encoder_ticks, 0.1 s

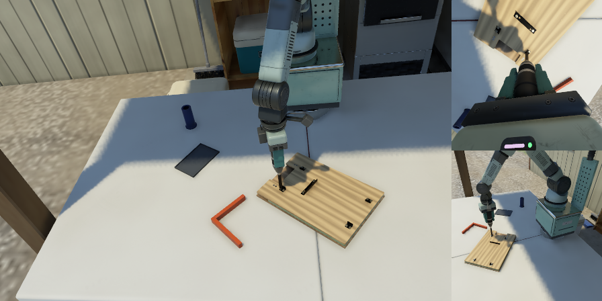R joints -3 40 -16 109 19 34 55, 453 -98 920, -1 1 -100, 99 17 -1, 36. Camera 1205 -51 1654, -72 -19 -67, -10 98 -16
2012,2505,1871,3293,2266,2430,2673,36

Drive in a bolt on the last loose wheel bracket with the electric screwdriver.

2008,2507,1868,3296,2264,2421,2676,0
